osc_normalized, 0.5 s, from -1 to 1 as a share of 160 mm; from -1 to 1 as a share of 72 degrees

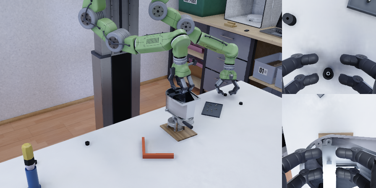R 435 20 957, 0 14 -99, 100 -7 -1, 20, tips 18 -18 131, 18 18 130, -18 18 131, -18 -18 131. L 346 464 778, 15 -14 -98, -64 -77 1, 32, tips 18 24 131, 18 -24 130, -18 -24 130, -18 24 130. Base. Camera 1395 -890 1597, -73 52 -45, 57 82 1

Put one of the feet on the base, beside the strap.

[0.000, 0.000, 0.000, 0.000, 0.000, 0.000, 0.68, 0.000, 0.000, 0.000, 0.000, 0.000, 0.000, 0.000, 0.000, 0.000, 0.000, 0.000, 0.000, 0.003, -0.003, -0.066, 0.000, 0.000, 0.000, 0.49, 0.000, 0.000, 0.000, 0.000, 0.000, 0.000, 0.000, 0.000, 0.000, 0.000, 0.000, 0.000, 0.000, 0.000, 0.000]
